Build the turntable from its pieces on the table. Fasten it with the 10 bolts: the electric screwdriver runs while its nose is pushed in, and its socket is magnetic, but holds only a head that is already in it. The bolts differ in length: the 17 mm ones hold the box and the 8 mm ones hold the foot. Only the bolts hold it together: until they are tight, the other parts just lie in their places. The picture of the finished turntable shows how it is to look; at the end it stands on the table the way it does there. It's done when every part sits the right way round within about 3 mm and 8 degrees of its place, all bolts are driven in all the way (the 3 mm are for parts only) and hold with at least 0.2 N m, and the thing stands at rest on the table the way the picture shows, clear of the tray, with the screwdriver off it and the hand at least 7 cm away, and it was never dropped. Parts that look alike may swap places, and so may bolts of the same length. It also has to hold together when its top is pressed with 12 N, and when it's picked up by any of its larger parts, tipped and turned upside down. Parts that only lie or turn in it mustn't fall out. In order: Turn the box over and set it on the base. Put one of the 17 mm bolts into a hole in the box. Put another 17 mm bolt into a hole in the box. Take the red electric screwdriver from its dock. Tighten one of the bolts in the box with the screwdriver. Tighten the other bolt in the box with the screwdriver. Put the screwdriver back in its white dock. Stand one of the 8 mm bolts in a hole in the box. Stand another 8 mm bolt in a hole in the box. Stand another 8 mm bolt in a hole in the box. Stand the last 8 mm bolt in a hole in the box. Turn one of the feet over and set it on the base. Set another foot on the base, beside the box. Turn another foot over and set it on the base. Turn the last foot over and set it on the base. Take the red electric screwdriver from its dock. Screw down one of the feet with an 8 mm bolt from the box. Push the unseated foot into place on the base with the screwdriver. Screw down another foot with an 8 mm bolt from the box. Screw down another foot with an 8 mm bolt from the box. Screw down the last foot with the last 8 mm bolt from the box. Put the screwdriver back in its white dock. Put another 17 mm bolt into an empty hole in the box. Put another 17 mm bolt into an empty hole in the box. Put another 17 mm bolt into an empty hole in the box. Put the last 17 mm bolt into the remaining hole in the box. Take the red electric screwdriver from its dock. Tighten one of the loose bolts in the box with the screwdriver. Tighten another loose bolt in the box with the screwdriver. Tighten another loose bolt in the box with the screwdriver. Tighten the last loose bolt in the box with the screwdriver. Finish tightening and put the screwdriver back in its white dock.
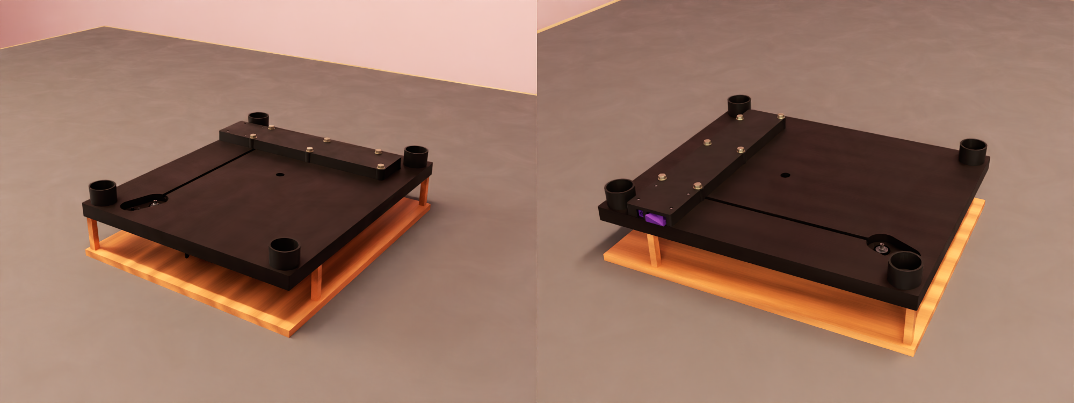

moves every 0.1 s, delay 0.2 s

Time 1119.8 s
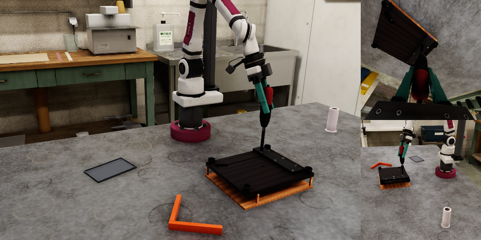C520 R571581495532592478553502585034

R505487495500494500500
R511488490500488500500
R518492483500481500500
R523495478500476499500
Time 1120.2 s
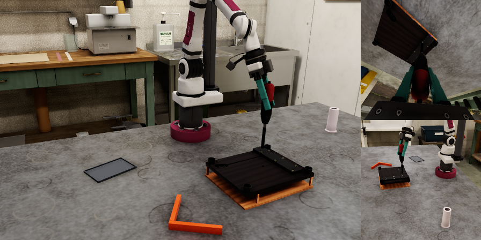C520 R572577494532592480549502587034

R526499474499473499500
R528499472499470499500
R529499473499470499500
R528500474499471498500
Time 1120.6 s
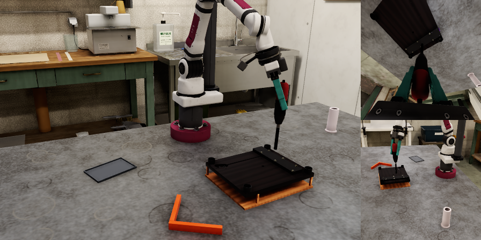C520 R582575485537593492516502599033

R528501475499471498500
R525503478499475499500
R520506483499481499500
R513506489500488499500
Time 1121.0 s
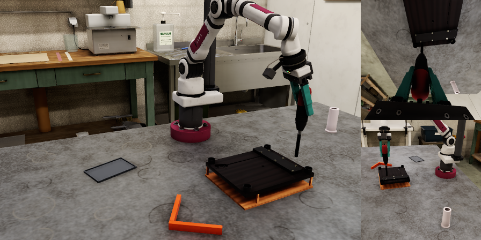C520 R594575475537592510471501596034

R506504495500495499500
R502503498
hold
hold
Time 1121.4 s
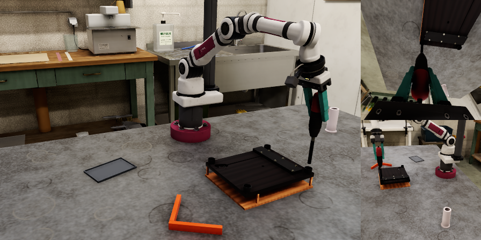C520 R600578470535592517453502588034

hold
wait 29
R500505501
R499513502
R499514502
